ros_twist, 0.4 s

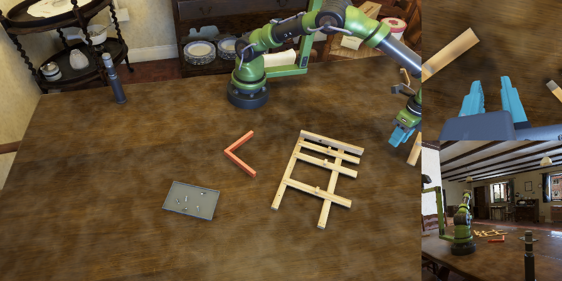R 367 389 823, 0 0 -100, 35 -94 0, 26. Camera 884 -242 1508, -66 6 -74, 14 99 -4

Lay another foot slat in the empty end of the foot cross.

twist: {linear: {x: -0.018, y: 0.166, z: -0.004}, angular: {x: 0.00, y: -0.01, z: 0.68}}
gripper: {position: 0.026}
